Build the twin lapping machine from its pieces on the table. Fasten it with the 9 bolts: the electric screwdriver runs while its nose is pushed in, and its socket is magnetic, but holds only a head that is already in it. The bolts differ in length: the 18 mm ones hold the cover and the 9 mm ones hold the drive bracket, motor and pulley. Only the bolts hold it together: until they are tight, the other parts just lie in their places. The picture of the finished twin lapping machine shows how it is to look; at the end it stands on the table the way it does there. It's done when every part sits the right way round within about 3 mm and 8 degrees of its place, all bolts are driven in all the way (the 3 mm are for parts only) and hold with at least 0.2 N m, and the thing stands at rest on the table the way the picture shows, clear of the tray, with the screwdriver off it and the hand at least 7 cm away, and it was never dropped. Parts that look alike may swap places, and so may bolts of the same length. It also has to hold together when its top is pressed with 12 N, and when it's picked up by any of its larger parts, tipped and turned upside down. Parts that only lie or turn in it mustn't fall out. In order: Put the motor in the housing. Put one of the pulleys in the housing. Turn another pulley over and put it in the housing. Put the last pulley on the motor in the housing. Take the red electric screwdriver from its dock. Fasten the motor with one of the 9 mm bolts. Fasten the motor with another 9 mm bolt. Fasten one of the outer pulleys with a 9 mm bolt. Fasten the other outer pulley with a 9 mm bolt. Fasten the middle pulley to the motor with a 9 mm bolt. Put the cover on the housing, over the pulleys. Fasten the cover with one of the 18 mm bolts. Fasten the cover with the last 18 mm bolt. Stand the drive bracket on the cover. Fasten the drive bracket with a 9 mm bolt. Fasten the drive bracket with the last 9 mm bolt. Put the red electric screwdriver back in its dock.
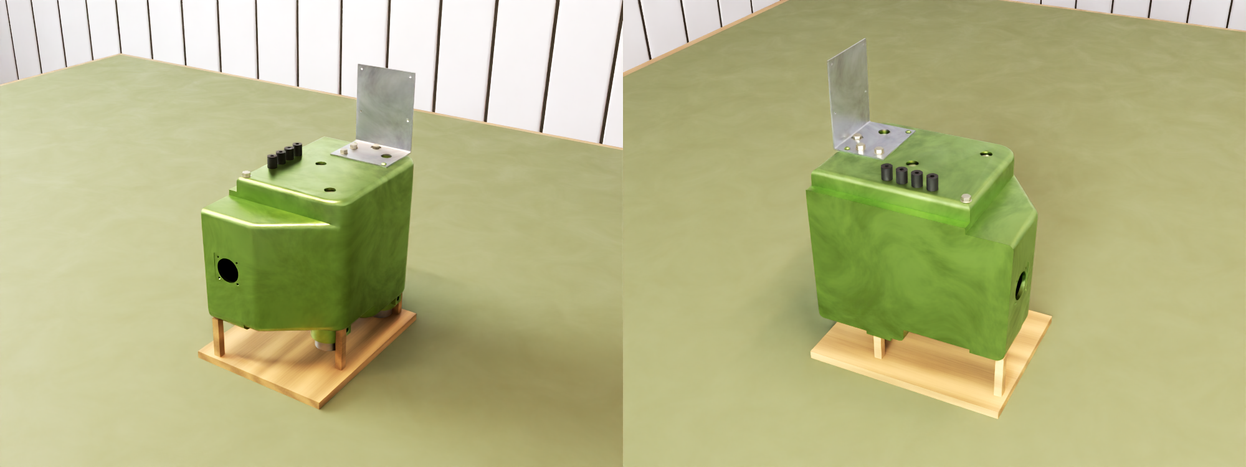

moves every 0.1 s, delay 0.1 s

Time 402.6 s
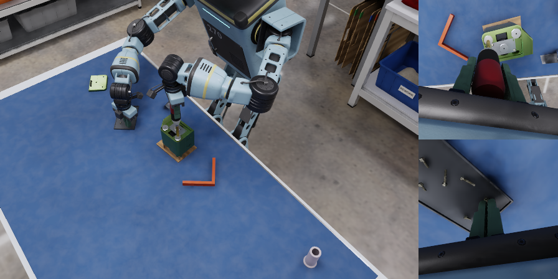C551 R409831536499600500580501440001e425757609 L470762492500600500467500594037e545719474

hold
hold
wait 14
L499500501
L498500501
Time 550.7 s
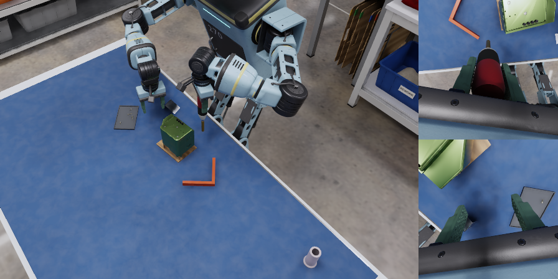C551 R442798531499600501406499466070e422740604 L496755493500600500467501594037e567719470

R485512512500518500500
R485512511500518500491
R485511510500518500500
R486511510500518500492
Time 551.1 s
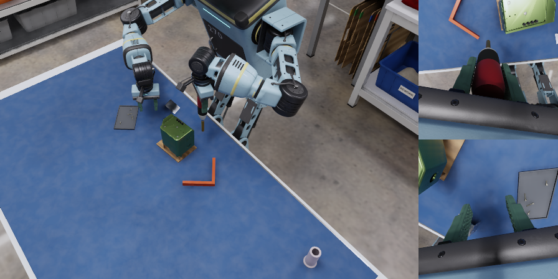C551 R436803536499600501400499493053e420743610 L496755493500600499467501594037e567719470

R485511511500518500500
R486512511500518500492
R487513512500518500500
R487512511499518500493
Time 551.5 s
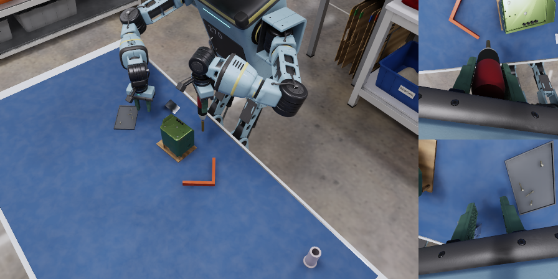C551 R430808540500600501402499520037e418746615 L496755493500600499467501594037e567719470

R487512510499518500500
R487512510500518500492
R487512511500518500500
R487512511500518500494
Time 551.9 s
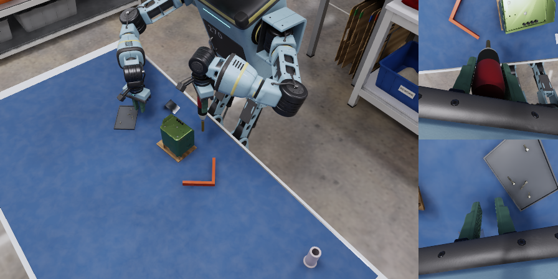C551 R424813545500600501411499546022e417750620 L496755493500600499467501594037e567719470

R487513512500518500500
R486512511500518500500
R486513510500518500500
R486512510500518500500
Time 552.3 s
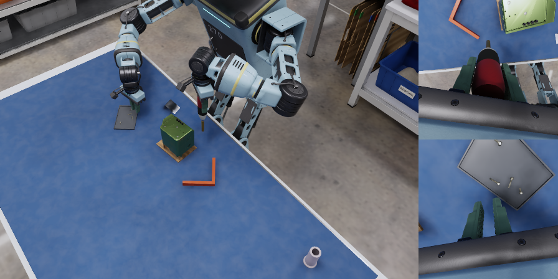C551 R418819549500600501427500568016e416752625 L496755493500600499467501594037e567719470

R486512510500518500500
R486511510500518500503
R488510509500516500500
R491508507500513500495
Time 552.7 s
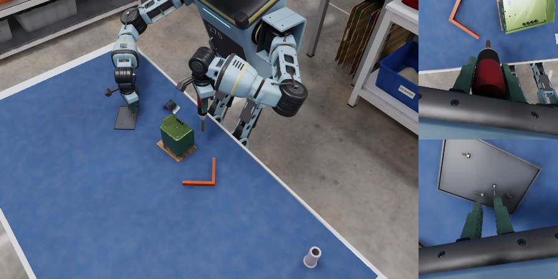C551 R412824553501600501448500585019e416755628 L496755493500600499467501594037e567719470

R494506505500509500500
R496502503500505500500
R498500501500502500505
hold
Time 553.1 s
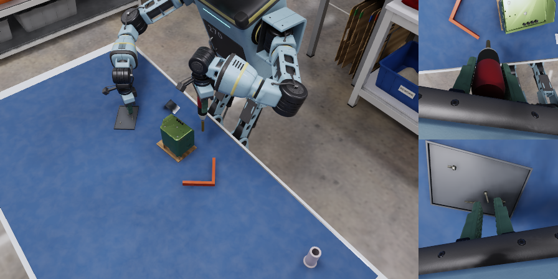C551 R410826555501600501458500591019e416756630 L496755493500600499467501594037e567719470

hold
hold
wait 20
R500500500500500500503
R500501500
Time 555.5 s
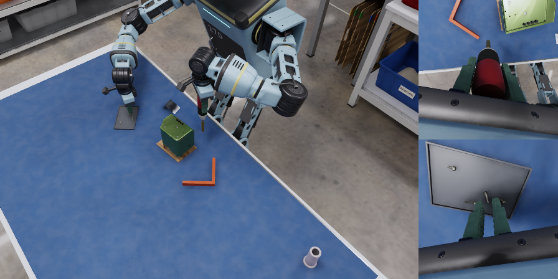C551 R410826555501600501458500591015e416756630 L496755493500600499467501594037e567719470

R500503500500499500494
R500505501
R500506501500500500497
R500506500
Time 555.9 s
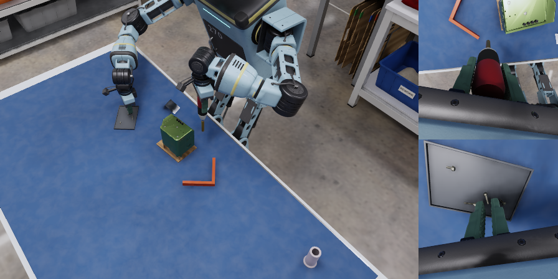C551 R410827555501600501457500590010e416757630 L496755493500600499467501594037e567719470

R500505500
R500505500
R500506501
R500506501
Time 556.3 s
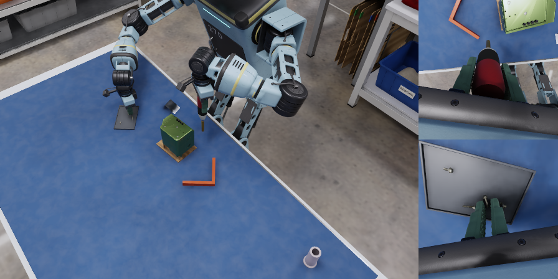C551 R410829555501600501458500591010e417758630 L496755493500600499467501594037e567719470

R500505500
R500505500
R500504500
R500500500
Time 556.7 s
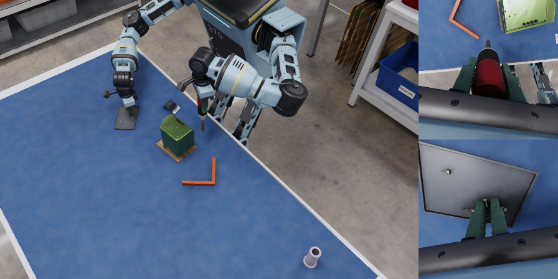C551 R410831555501600501458500591010e417759629 L496755493500600499467501594037e567719470

hold
hold
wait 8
R500500500500500500490
hold
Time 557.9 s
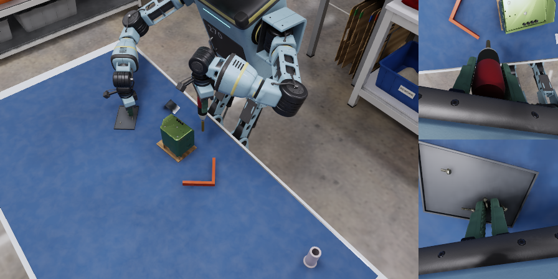C551 R410831555501600501458500591010e417759629 L496755493500600499467501594037e567719470

hold
hold
hold
hold
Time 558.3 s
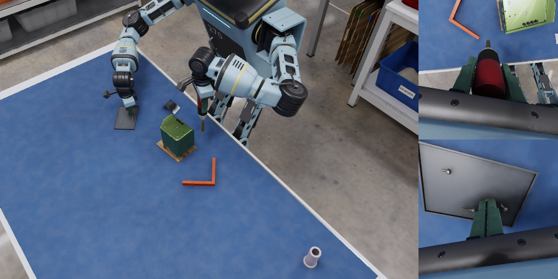C551 R410831555501600501458500591001e417759629 L496755493500600499467501594037e567719470

hold
hold
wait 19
R501497500 L496498503500499500500
R501493500499499500500 L490497507500497500500
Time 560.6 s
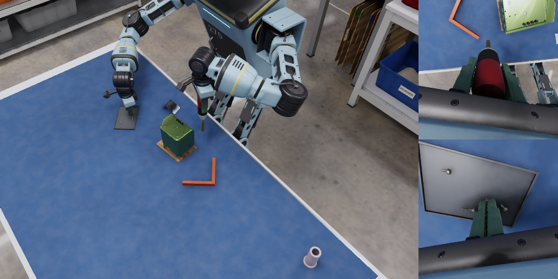C551 R410831555501600501458500591001e417759629 L496755493500600499467501594037e567719470

R501488499497498501500 L480495514500495500500
R503485497495496501500 L471493520500492500500
R504486494493493501500 L465492524500490500500e460488507
R506488492490490502500 L462492525500489500500e459481511
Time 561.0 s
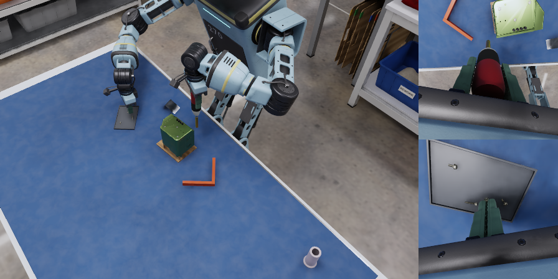C551 R411827555500600497455503589001e416757632 L488754498500600500460500592037e557718471

R508490491487488503500 L461491526500488500500
R508490491486487503500 L460489526500488501500
R509492492486487502500 L460492526500488500500
R507489491486488503500 L460492527499488500500
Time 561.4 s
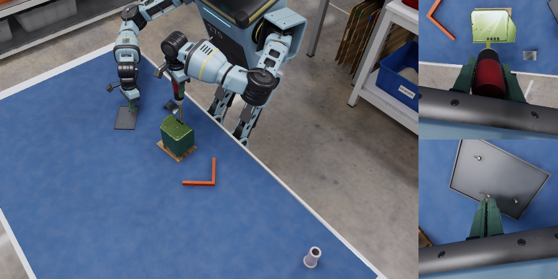C551 R414822551498598480440515579001e414757638 L471750509501600500445500583037e539711476

R508489491486488503500 L460493528499488501500e460489524
R509489491486487503500 L459492528500488501500
R509489490486487503500 L462493527500489500500
R509488489486487503500 L466493524500490501500
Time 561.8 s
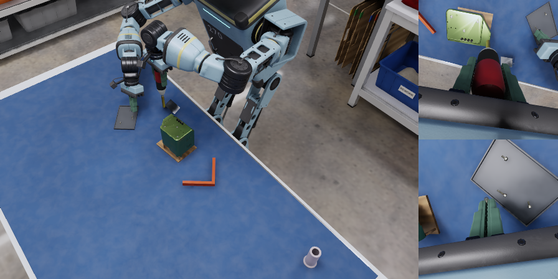C551 R417818547500592460426527562001e413758646 L453748521501600500430501572037e521708487

R510490491486487503500 L474496517500493501500
R510489491486487503500 L484496510500495500500
R510488491486488503500 L493497504
R510489491486488502500 L498498501
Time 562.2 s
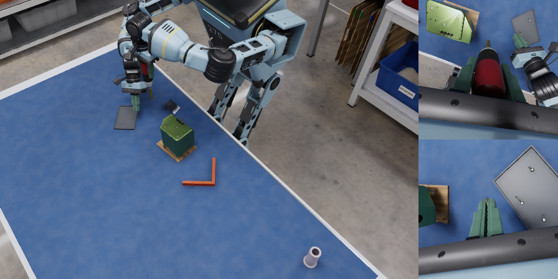C551 R420814544505583444416533542001e414759651 L442746528501600500423501564037e510706496

R510490492486487503500 L500499500500500501500
R510489492486487503500e500498507
R510489492486487503500
R509488492486488503500
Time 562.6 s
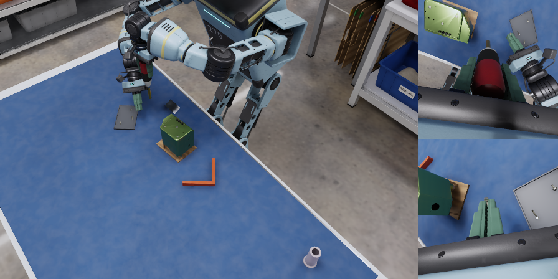C551 R425808540515568429408536515001e414759655 L441746529500600500422500563037e510706497

R511489493486488503500
R511489493486487503500
R511489493486487503500
R511488492486487503500 L500498500
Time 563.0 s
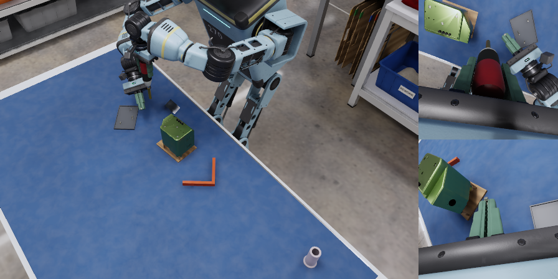C551 R430804536527553420406533491001e415760656 L441746529500600500422500563037e510705497

R512488493486487503500
R512488493486487503500
R511489494486487504500
R511489494486487504500
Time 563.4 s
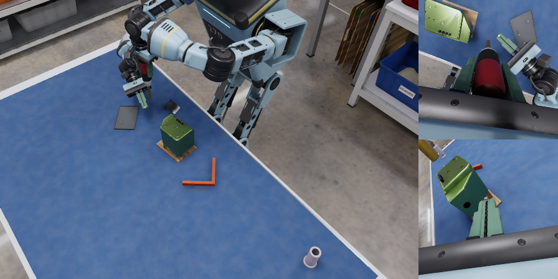C551 R434799533541538417409525467001e419769655 L441746529500600500422500563037e510705497

R511489495486487503500
R511489495486487503500
R511489495486488503500
R510490495488489503500
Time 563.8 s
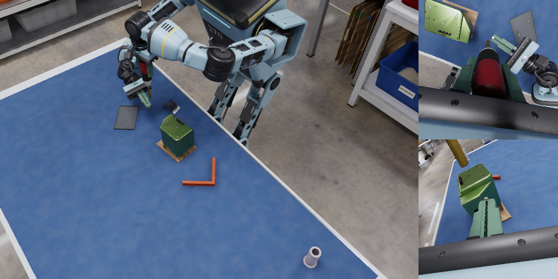C551 R439794531555523420417512446001e425776650 L441746529500600500422500563037e510705497

R507492497491491502500
R505495498494494501500
R503497499497497501500
hold
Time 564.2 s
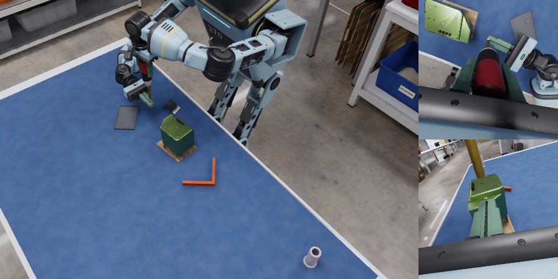C551 R442791529564514425424501435001e428779644 L441746529500600500422500563037e510705497

hold
hold
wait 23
L501502500
L501509501
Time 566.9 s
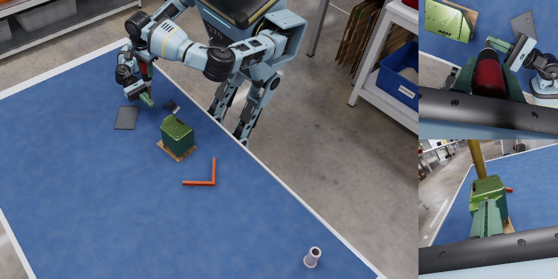C551 R442790529565513426425500434001e428779644 L441746529500600500422500563037e510705497

L501513501
L502513501
L502509501
R500500500 L501505500
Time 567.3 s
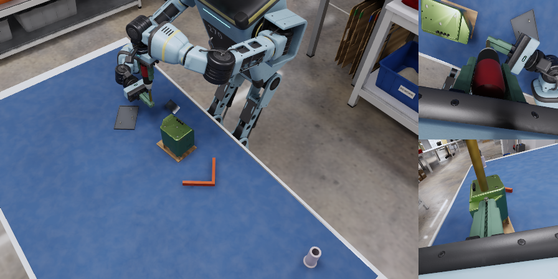C551 R442790529565513426425500434001e428779644 L442751529500600500422500563037e510708496

L500502500
L500501500
L501501500
hold
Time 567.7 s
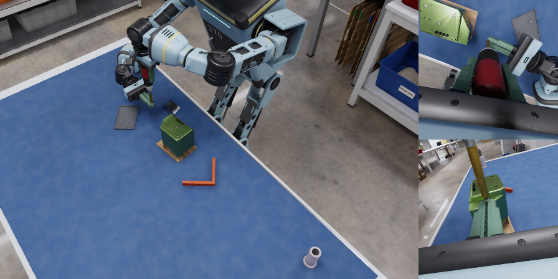C551 R442790529565513426425500434001e428779644 L442753529500600500422500563037e510709495

hold
hold
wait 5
L500499501500504500500
L499499501500512500500
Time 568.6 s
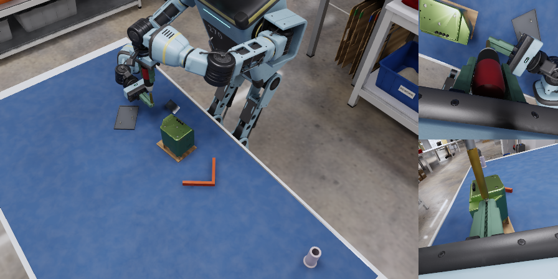C551 R442790529565513426425500434001e428779644 L442753529500600500423500563037e510709495

L499500500500517500500
L500500500500518500500
L501500500500518500500
L501500501500519500500
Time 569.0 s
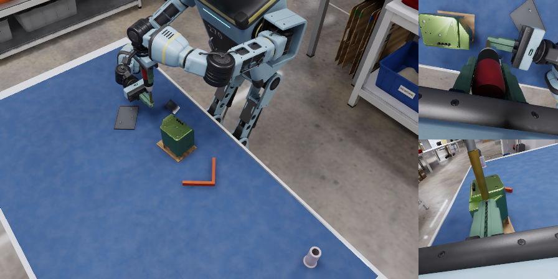C551 R442790529565513426425500434001e428779644 L442753529500600500440500580037e510710495

L500500501500519500500
R500499500 L499500501500519499500
L498500500500518500500
L500500499500518500500
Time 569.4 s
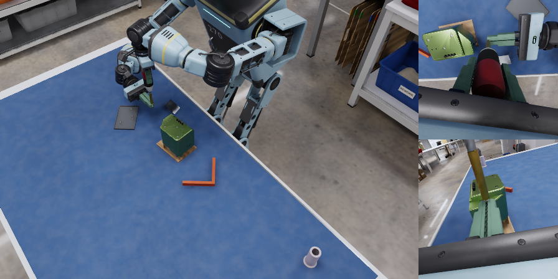C551 R442791529565513426425500434001e428779644 L442754529501600499465501594037e510710495

L501499498501518500500
L502499499500518500500
L501500501500519500500
L500500502500519500500
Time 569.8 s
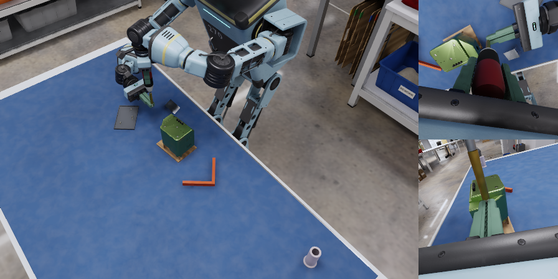C551 R442790529565513426425500434001e428779644 L442753529500600500492500600037e510711495

L499500501500518500500
L499500500500518500500
L500499500500506500500
L500499500500483500500
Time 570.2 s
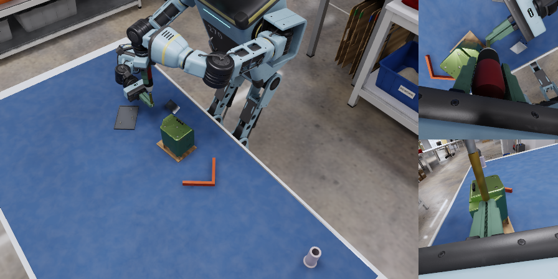C551 R442790529565513425425500434001e428779644 L442754529500600499518500598037e509712495

L500499500500466500500
L500499500500461500500
L501499500500460500500
L501499500500460500500
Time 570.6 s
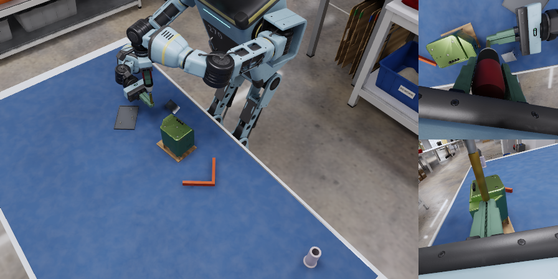C551 R442790529565513426425500434001e428779644 L442754529501600500471501596037e509711495

L501500500500461500500
L500500500500463500500
L500500500500475500500
hold
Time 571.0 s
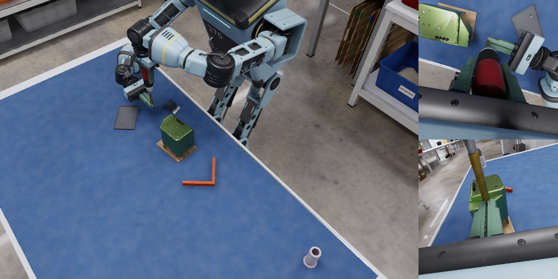C551 R442790529565513426425500434001e428779644 L442754529500600500425500566037e510711495

hold
L500499501500500500500
hold
Le499507500
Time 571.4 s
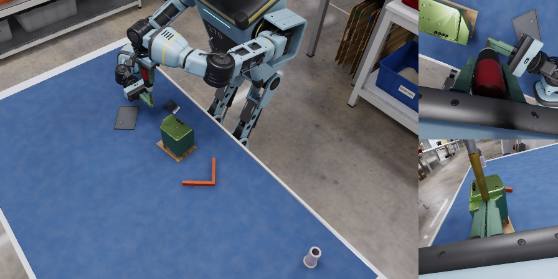C551 R442790529565513426425500434001e428779644 L442754529500600500422501563037e510710495

hold
hold
L501500500
R500500500499500500514
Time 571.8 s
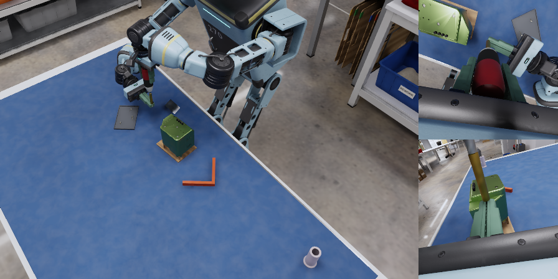C551 R442790529565513426425500434001e428779644 L442754529500600500422501563037e509712495

hold
L500499500
hold
hold
hold
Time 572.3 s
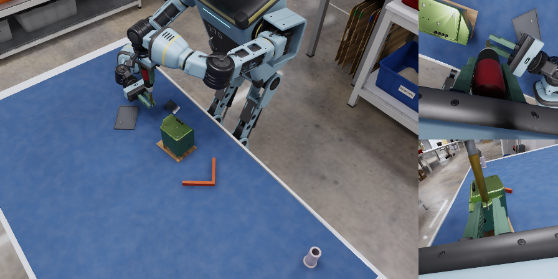C551 R442790529565513425425499434014e428779644 L442754529500600500422500563037e510712495

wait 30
R498499503 L500498500
R496499506 L500497500
R491498510 L500495500
R487498515 L501494500
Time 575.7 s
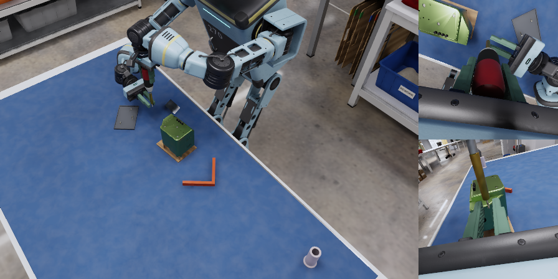C551 R441790530565513425425499434014e428779645 L442754529500600500422500563037e510712495

R485497517 L504494499500503500500
R487497516 L508495497500506500500
R492497510 L513497494500509500500
R496498505 L518500491500513500500
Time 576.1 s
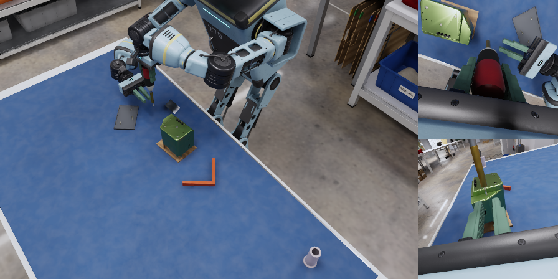C551 R435789537565513425425499434014e426778650 L443752529500600500425500566037e511711494

L522503490500515500500
L524503489500516500500
L525503489500517500500
L525503490500517499500
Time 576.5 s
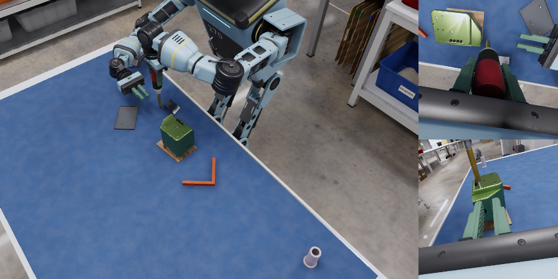C551 R434789538565513425425499434014e426777651 L451753525500600500438500579037e518713487

L523503491500515499500
L521502491500514500500
L516501493500511500500
L510500496500507500500
